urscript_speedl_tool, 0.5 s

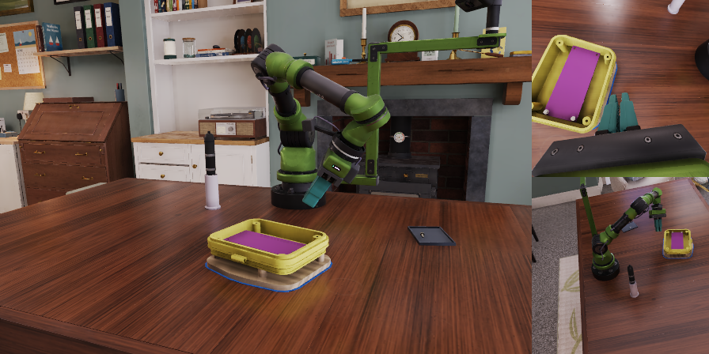R 91 226 874, -48 82 31, 25 -21 95, 8. Camera 343, 0 20 98, 100 2 0

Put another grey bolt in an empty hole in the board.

speedl(in_tool([0.103, -0.066, 0.065, -0.07, 0.43, 0.55]), a=5)
rq_move(240)
